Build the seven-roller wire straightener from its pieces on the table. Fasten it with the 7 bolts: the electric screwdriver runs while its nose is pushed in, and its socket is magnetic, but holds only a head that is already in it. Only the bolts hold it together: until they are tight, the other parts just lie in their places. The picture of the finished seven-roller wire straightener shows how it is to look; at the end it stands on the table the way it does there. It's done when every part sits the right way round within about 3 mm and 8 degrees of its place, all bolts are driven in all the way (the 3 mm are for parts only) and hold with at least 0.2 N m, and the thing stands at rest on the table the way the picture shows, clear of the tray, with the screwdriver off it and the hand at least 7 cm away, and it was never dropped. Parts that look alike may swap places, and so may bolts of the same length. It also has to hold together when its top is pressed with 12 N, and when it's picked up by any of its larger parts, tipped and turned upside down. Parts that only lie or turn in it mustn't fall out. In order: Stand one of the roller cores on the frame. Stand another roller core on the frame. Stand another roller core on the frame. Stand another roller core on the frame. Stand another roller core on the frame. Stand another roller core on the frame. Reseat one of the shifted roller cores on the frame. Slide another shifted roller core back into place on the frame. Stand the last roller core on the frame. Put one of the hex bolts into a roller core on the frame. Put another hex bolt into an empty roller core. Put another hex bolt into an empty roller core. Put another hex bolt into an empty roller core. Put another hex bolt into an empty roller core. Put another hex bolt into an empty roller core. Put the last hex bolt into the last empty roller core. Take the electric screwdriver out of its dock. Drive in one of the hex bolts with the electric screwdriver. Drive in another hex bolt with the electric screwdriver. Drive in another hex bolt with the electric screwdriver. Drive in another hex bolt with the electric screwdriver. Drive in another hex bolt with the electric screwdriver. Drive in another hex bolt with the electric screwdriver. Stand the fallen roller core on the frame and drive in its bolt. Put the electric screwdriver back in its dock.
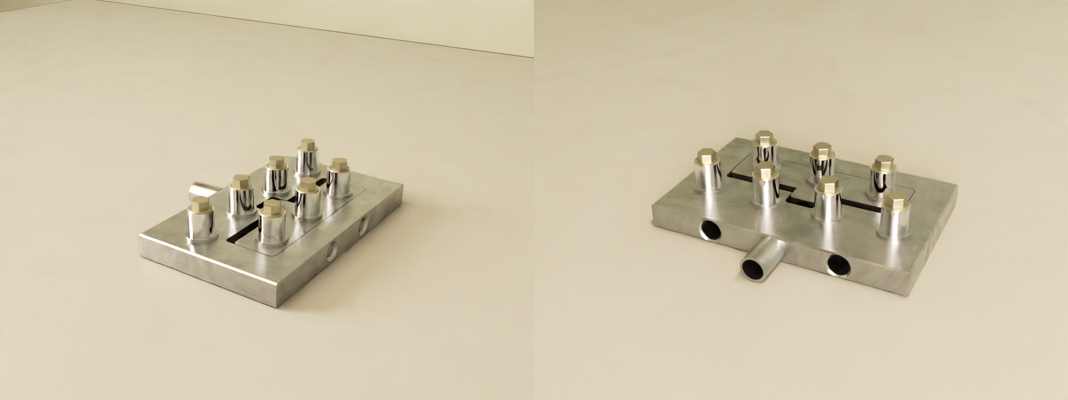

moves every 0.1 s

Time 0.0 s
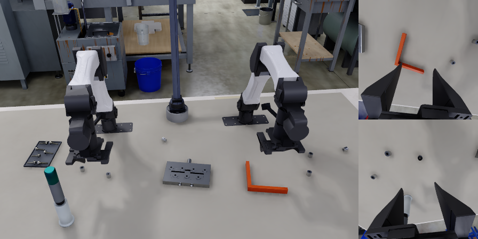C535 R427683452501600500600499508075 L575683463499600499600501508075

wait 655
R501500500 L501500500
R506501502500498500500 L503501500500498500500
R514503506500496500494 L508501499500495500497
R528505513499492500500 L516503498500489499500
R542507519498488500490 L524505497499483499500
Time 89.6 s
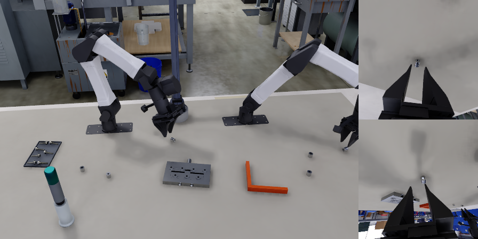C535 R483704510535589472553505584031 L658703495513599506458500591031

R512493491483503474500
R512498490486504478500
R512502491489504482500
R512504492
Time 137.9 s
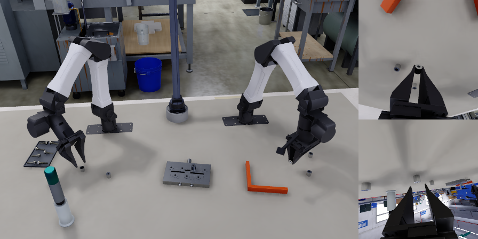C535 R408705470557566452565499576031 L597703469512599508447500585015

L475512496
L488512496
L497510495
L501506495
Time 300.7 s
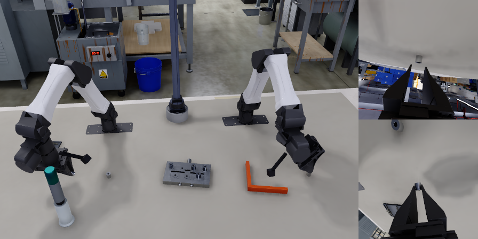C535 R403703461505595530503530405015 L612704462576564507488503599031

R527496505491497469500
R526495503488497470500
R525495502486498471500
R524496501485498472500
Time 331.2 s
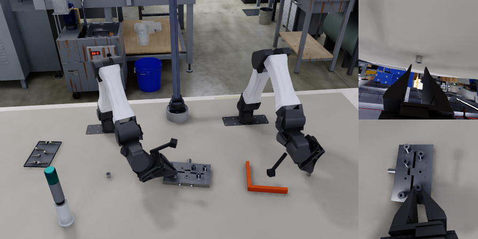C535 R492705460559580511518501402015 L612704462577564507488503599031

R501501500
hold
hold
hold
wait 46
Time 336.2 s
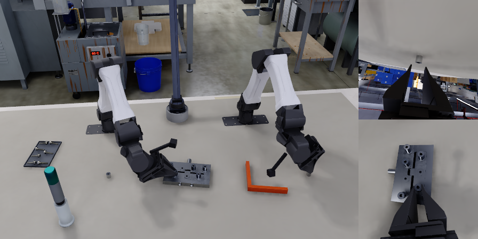C535 R492705460559580511518501402015 L612704462577564507488503599031

R500501500500500499514 L502500500
R500501500500500499509 L503502499
R500500500 L504505499
R501498499 L504509499
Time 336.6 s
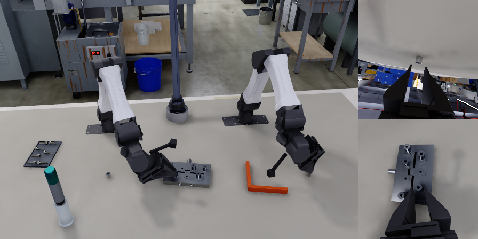C535 R492705460559580511518501402024 L613705462577564507488503599031

R501494499 L504513499
R501489499 L503513499
R499484500500500500500 L503511498
R494480500499500502500
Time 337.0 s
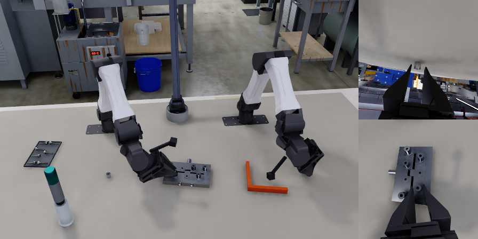C535 R493703459560579510517500402024 L613709462577564508488503599031

R485481499498499505500
R470487496496499510500 L502501498
R455494495494498516500
R441501496492497522500
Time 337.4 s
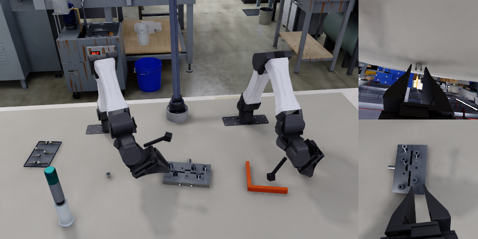C535 R485698456555583506516496401024 L613709462577564507488504599031

R433505499491495526500
R429507502491493529500
R427508505492492530506
R426507508494491531500
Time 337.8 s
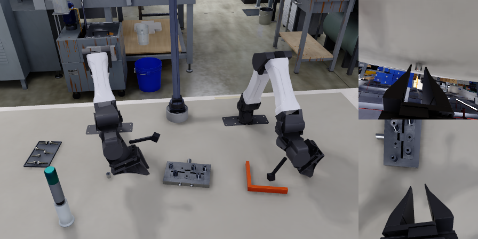C535 R467698455534594499520492402030 L613709462577564507488504599031

R427507511495490532500
R428506515497490532500
R430505517499489532500
R433506520501489531500
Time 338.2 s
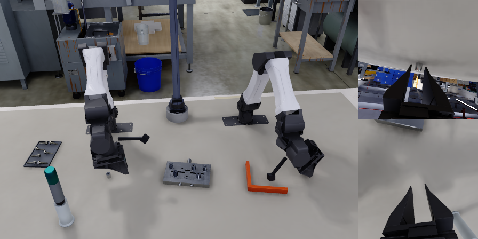C535 R450699457511599496528493404030 L613709462577564507488504599031

R439507521502490529500
R449511519503491525500
R461514515502493519500
R474515509501494513500
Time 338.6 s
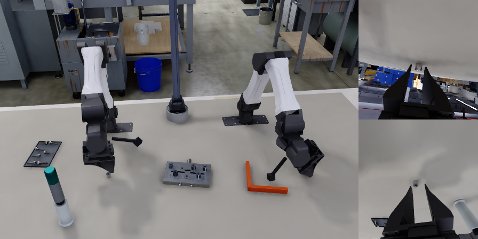C535 R435703464486599500536505407030 L613709462577564507488504599031

R485513504500496508500
R492509498
R496506496
hold
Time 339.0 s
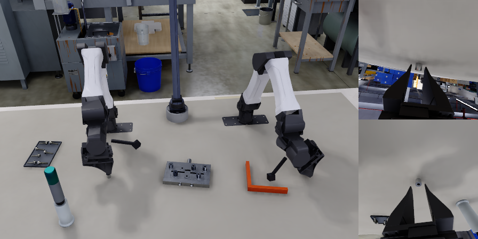C535 R433705464482598499537506407030 L613709462577564507488504599031

hold
hold
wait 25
L503500500
L505500501
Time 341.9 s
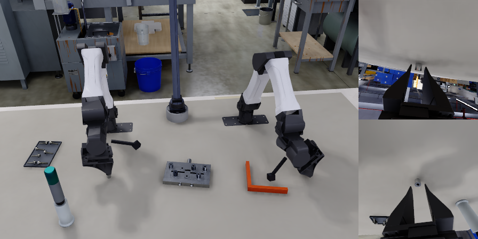C535 R433705464482598499537506407030 L613709462577564507488504599031

L507499501
L508498502
L507497501
hold
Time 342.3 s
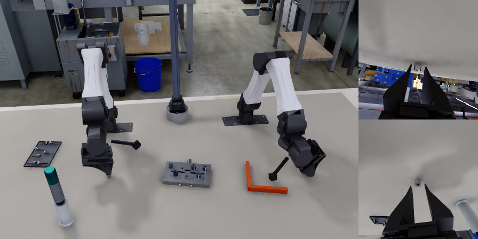C535 R433705464482598499537506407030 L615709463577564508487503599031

hold
hold
L502498499
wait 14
L502498500500501499495
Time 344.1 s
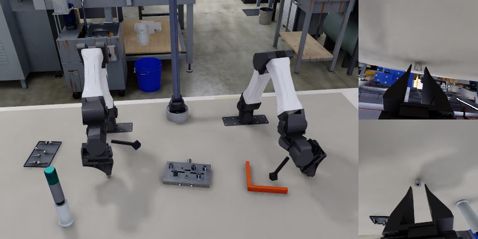C535 R433705464482598499537506407030 L615709462577564507488503599031

hold
hold
L501498499500500499495
hold
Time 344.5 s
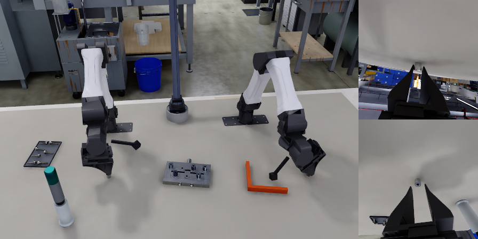C535 R433705464482598499537506407030 L615709462577564507488503599021

L501498499500500499495
hold
L502499501500500500495
hold
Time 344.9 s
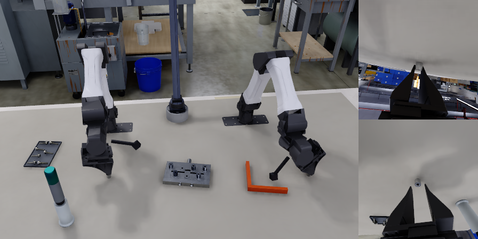C535 R433706464482598499537506407030 L616709462577563507488504599015

hold
hold
hold
hold
hold
hold
hold
hold
hold
hold
hold
hold
L500499500
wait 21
L501498500
L501496500
L501492500
L500486500
L499481501501501501500
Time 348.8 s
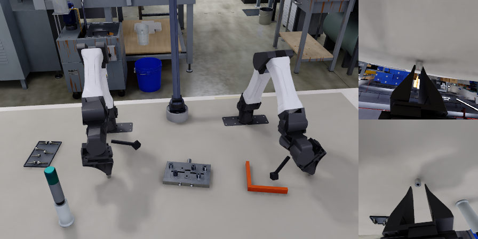C535 R433706464482598499537506407030 L616707462577563507488505599015

L497480502502501503500
L493483504504501507500
L488488505506502513500
L482494507508503519500
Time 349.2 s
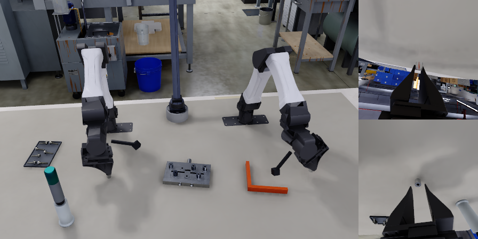C535 R433706464482598499537506407030 L616702461576565506488505599015

L477499508509504524500
L473503509510504528500
L470506509510505531500
L468507510510505532500
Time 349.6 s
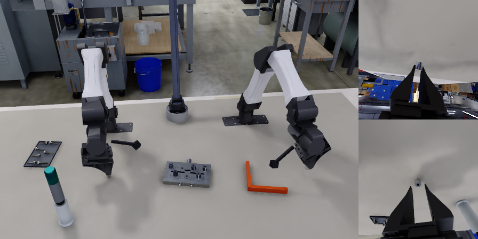C535 R433706464482598499537506407030 L611700461561579508490497599015

L467506510509505533500
L466506510507505533500
L466505510506504533500
L466504509504504533500
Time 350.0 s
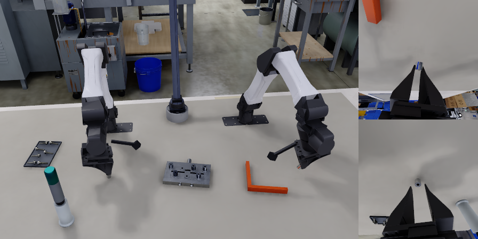C535 R433706464482598499537506407030 L605702462538592512495489599015

L466502508503503533500
L467501507501503533500
L467500507500503533500
L468499506498502533500
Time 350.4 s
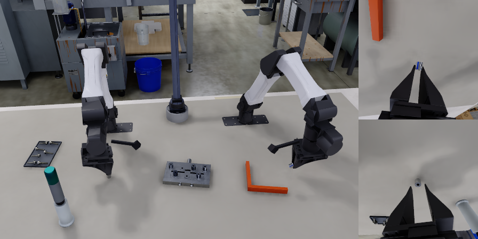C535 R433706464482598499537506407030 L599703464514598514498486599015

L468499505497502533500
L468498505495501533500
L468497505494500532500
L469497505493500531500
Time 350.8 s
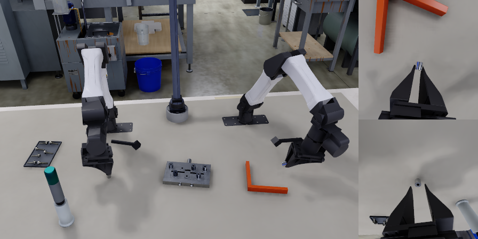C535 R433706464482598499537506407030 L591703466483598511502489599015

L470497503492499530500
L474500502492499527500
L478504500492499523500
L484508498492499517500
